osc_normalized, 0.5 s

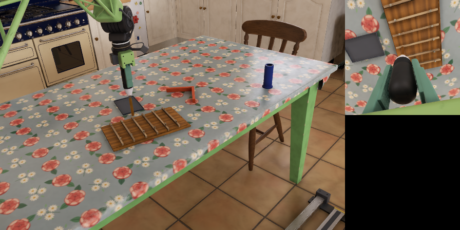R 996 7 169, 1 -1 -100, -75 -66 0, 36. Base. Camera 28 -458 633, 83 26 -50, 25 -96 -7

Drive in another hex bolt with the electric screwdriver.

[-0.038, -0.018, 0.070, 0.000, 0.000, 0.000, 1.00, 0.000, 0.000, 0.000]
